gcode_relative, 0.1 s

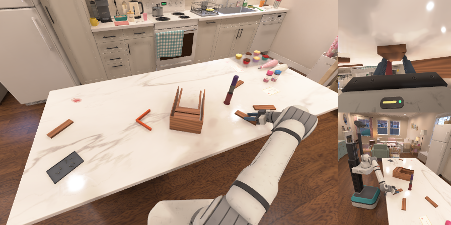R 673 -399 19, 61 55 -58, -67 75 0, 42. Base. Head -2 45. Camera 5 148 730, 71 -2 -70, -3 -100 0

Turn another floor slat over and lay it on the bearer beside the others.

G91 G1 X0.1 Y0.0 Z1.9 A0.0 B0.0 C0.0 S32.5
